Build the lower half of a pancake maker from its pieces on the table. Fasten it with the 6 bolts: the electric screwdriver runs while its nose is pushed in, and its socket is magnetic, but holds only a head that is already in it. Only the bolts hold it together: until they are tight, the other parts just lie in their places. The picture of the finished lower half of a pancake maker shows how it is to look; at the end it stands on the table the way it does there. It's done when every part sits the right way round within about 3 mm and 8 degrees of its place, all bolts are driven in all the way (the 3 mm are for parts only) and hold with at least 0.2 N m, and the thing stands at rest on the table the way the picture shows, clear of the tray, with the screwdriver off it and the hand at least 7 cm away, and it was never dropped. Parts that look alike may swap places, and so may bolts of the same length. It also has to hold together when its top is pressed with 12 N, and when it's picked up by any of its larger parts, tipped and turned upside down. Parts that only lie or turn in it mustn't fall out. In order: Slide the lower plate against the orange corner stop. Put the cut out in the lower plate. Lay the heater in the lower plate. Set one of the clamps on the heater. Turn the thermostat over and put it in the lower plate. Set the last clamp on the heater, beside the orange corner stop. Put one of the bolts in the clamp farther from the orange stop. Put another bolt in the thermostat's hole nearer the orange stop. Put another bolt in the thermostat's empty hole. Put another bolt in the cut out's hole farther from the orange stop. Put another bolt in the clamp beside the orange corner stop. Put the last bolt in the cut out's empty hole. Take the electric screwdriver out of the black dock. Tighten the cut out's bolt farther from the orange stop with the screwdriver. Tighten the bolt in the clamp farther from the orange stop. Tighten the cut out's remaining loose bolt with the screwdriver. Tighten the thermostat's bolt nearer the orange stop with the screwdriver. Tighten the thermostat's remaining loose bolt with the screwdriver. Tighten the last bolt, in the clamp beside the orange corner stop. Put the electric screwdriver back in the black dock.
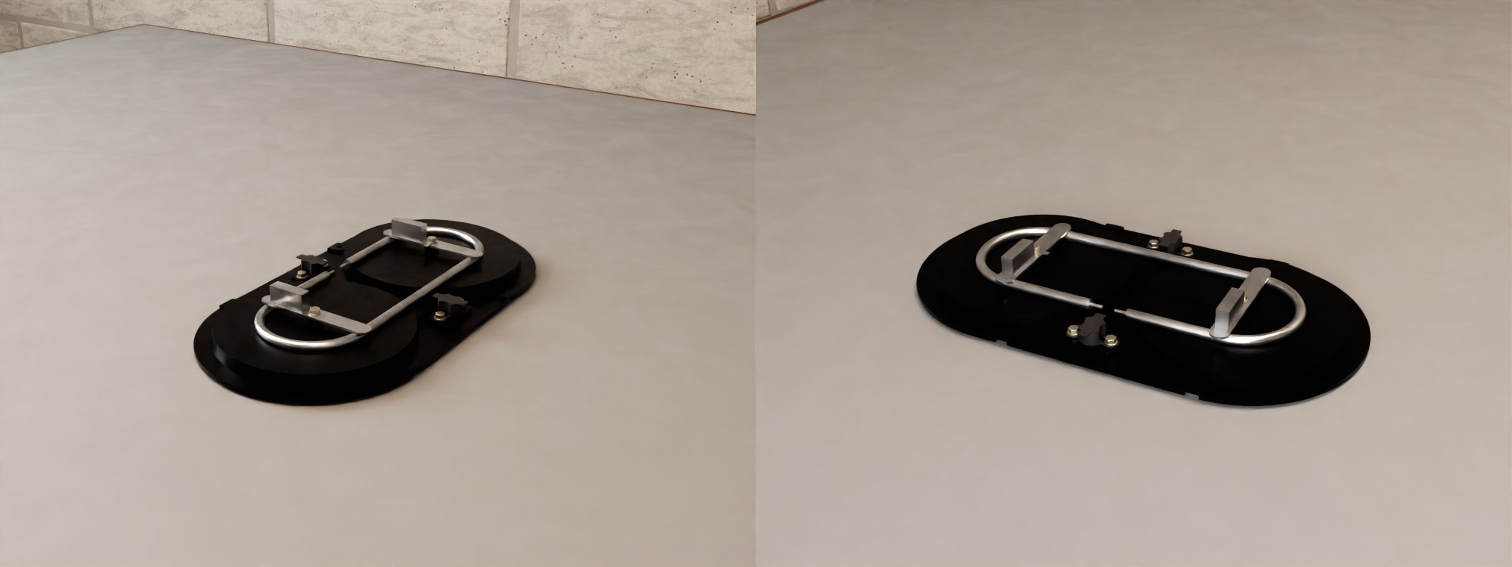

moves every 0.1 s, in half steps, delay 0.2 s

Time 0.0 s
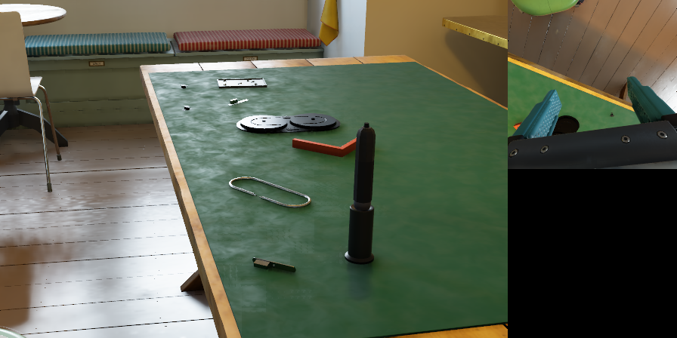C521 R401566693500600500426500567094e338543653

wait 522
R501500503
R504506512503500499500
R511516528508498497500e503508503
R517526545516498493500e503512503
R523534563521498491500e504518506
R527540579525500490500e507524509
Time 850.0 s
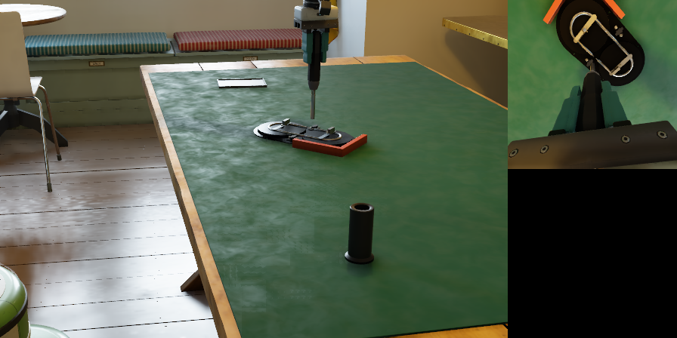C521 R538608715500600499406500467028e456523724

hold
hold
hold
hold
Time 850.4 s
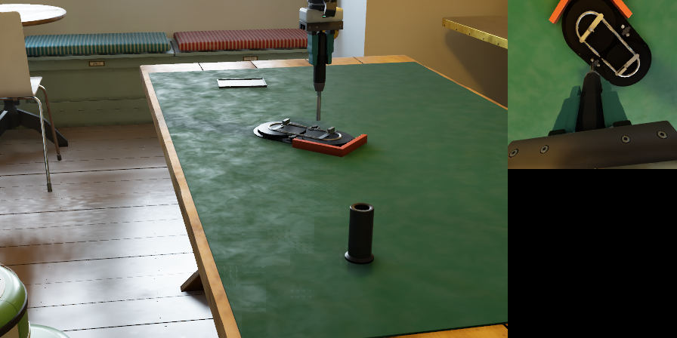C521 R540608715500600499406500466028e457524724

hold
hold
hold
hold
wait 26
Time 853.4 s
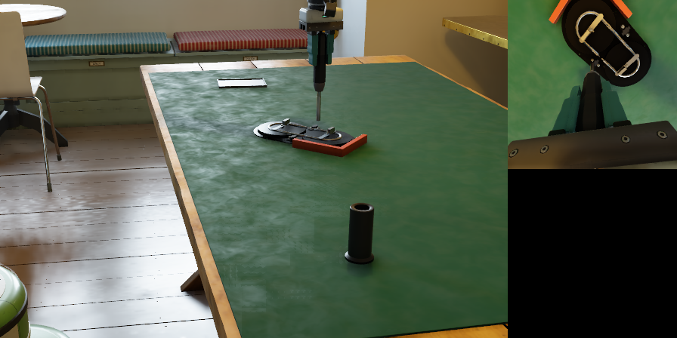C521 R539608715500600499406500466028e457524724

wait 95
R509500499501498509500
R527506498500494522500
R542510497500490528500
R540512496500490528500
R537512497501490526500
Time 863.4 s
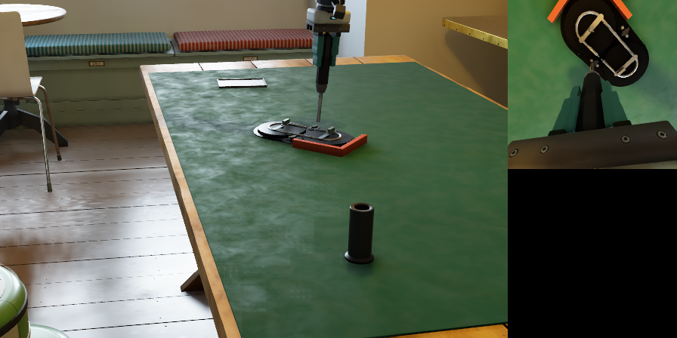C521 R544610715488599498408488463028e470523717

R533512498499490523500
R522508498499494514500
R508504501500498506500
R501502503
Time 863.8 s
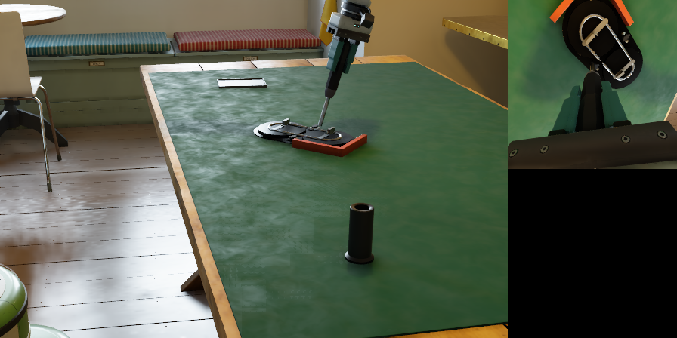C521 R550613714473596496413474458028e485525705

R500504500
R498500499
R494498500501500498500
R491496501501500496500
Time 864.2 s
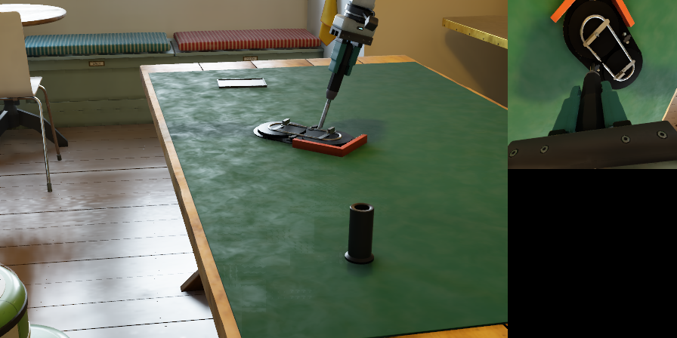C521 R551614714472596496414473457028e489526700

R492496499500500496500
R487494499501500492500
R481492499501500486500
R477492499501498481500
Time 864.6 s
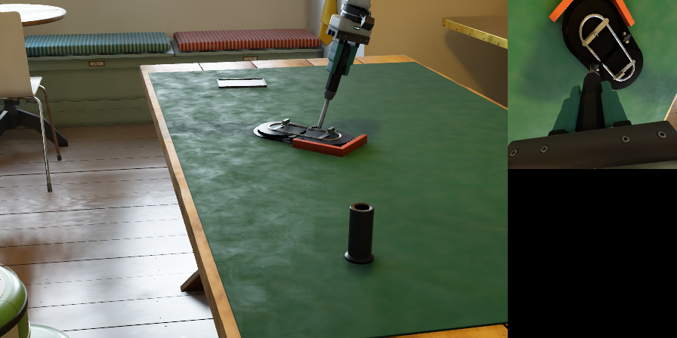C521 R549613714475597497413476457028e484525706

R475494499501498481500
R475496497502500484500
R475496497502500484500e437508536
R477496499501500481500
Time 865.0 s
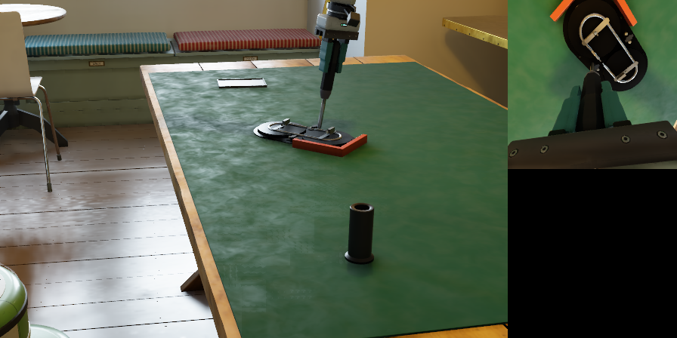C521 R545613714487599498411488456028e473525715

R477498499500500483500
R486498499500500489500
R494500498
hold
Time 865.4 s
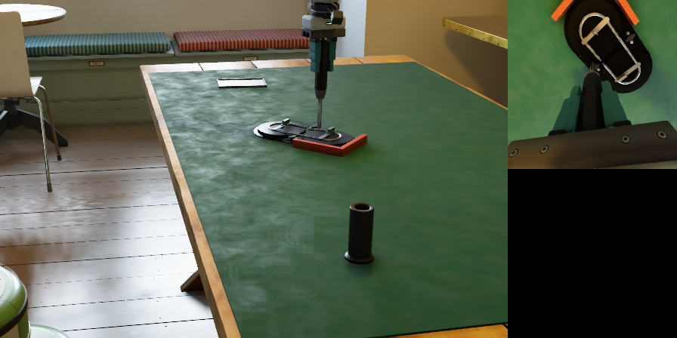C521 R540612714500600499410500456028e458527722

hold
hold
hold
hold
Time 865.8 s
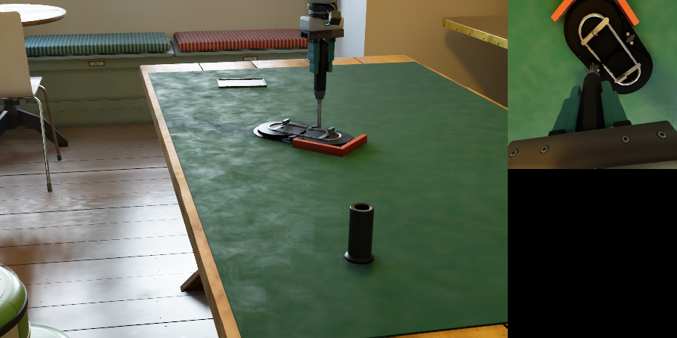C521 R540613714500600499410500456028e458527722

hold
hold
R500502500
R498506499
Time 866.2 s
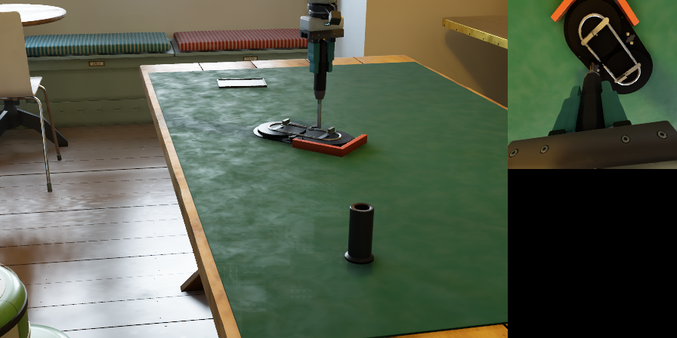C521 R540613714500600499410500456028e458527722

R498508499
R498508499
R498508499
hold
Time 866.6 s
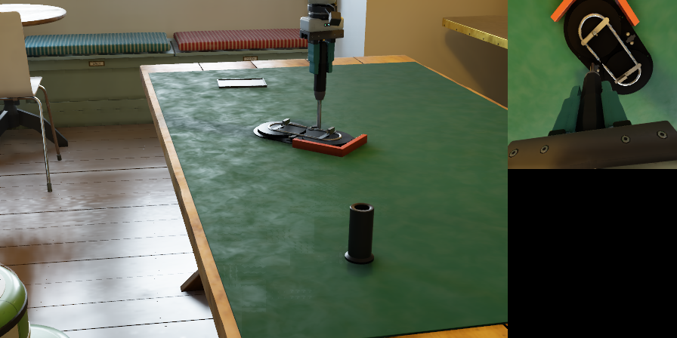C521 R540613714500600499410500456028e458527722

hold
hold
hold
hold
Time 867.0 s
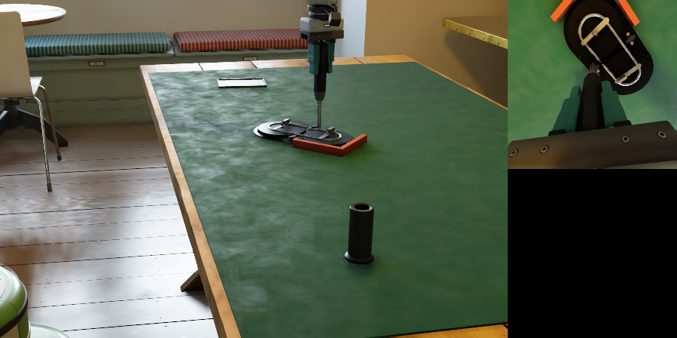C521 R540613714500600499410500456028e459527722

hold
R498510499
R498516499
R500522500
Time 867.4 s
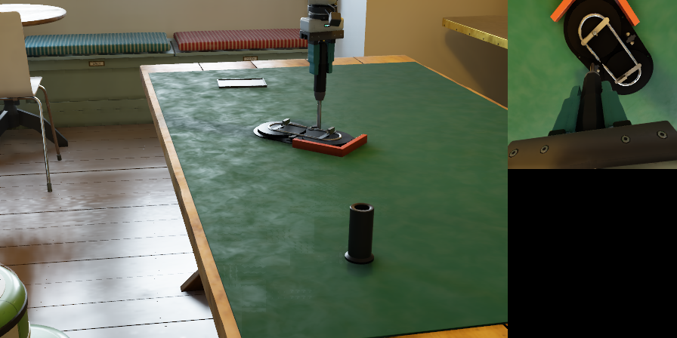C521 R540614714500600499410500456028e459527722

R500524500
R498528499
R498530499
R496532499
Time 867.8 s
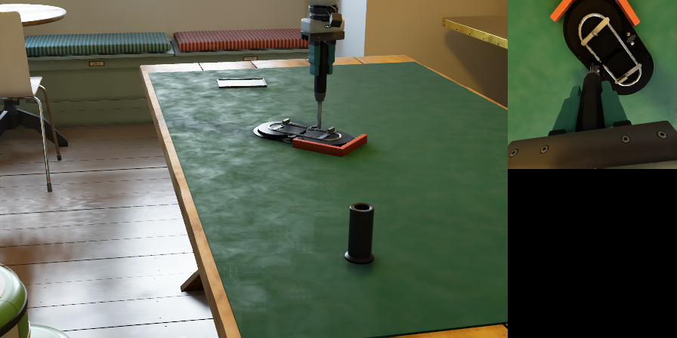C521 R540614714499600498410499456028e460527721

hold
R497534497
hold
hold
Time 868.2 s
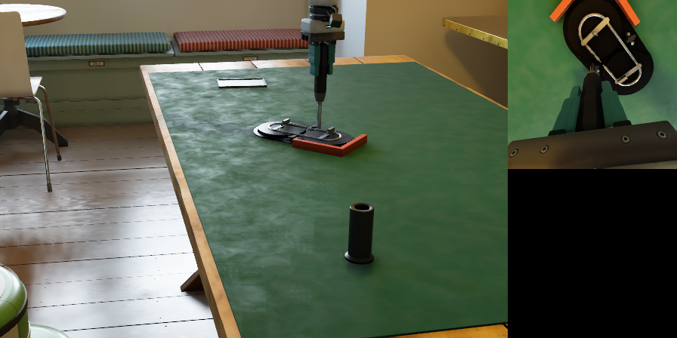C521 R540614714499600498410499456028e460527721

hold
hold
hold
R497534497
